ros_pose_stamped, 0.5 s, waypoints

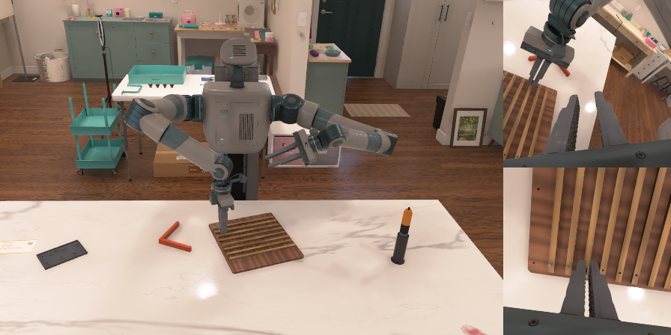R 571 -56 804, -1 2 -100, 95 31 -1, 6. L 448 121 1028, -1 -91 -42, -70 -29 65, 24. Base. Camera 1974 -41 1775, -89 5 -45, 5 100 3
right_pose: {position: {x: 0.5705, y: -0.0557, z: 0.8040}, orientation: {x: -0.586, y: -0.810, z: -0.004, w: 0.012}}
right_gripper: {position: 0.0060}
left_pose: {position: {x: 0.4484, y: 0.1215, z: 1.0280}, orientation: {x: 0.778, y: -0.322, z: 0.200, w: 0.501}}
left_gripper: {position: 0.0245}
base: {forward: 0.0000, left: 0.0000, turn_left: 0.000}

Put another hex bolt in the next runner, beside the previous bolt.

right_pose: {position: {x: 0.5703, y: -0.0566, z: 0.7969}, orientation: {x: -0.586, y: -0.810, z: -0.004, w: 0.012}}
right_gripper: {position: 0.0000}
left_pose: {position: {x: 0.4486, y: 0.1215, z: 1.0279}, orientation: {x: 0.778, y: -0.322, z: 0.200, w: 0.501}}
base: {forward: 0.0000, left: -0.0001, turn_left: 0.000}
